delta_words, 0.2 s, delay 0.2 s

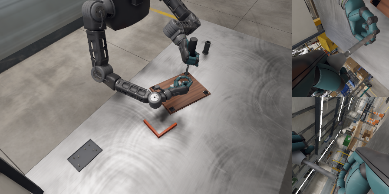R 223 777 809, 42 -24 87, 90 -2 -44, 0, tips 17 38 106, 19 51 107, 6 45 63, -10 43 56. L 276 652 780, 93 24 -27, 34 -33 88, 0, tips 36 -63 103, 20 -35 73, 5 -34 72, -9 -30 68. Base. Camera 962, 0 76 65, 100 0 0

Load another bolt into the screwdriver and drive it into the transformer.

R down 1 tipaway 0t501505498i501496497m500500500r500500500 L up 11 near 10 cw 8 tipleft 1t498489493i502492479m501490481r500488480
